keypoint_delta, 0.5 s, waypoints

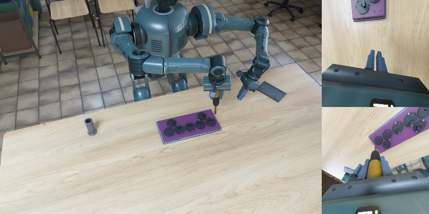R 256 794 728, 18 98 13, -98 16 11, 30. L 424 928 847, -29 93 -22, -2 23 97, 7. Base. Camera 1031, 1 77 64, 100 -1 0

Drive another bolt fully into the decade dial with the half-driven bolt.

R484520488432514473490499467 L541509517539510505491504520 B500500500
